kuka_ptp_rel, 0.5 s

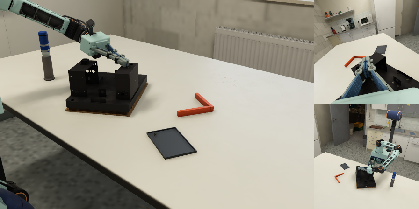R joints -60 79 -61 92 -11 57 115, 541 -86 154, 5 -96 -27, -100 -5 0, 0. Torso joints 326. Base. Camera -203 -953 514, 66 62 -42, 69 -73 0

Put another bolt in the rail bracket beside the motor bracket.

PTP_REL {A1 -0.19, A2 -0.12, A3 -0.03, A4 0.07, A5 0.01, A6 0.12, A7 -0.03}
GRIP(13.0)
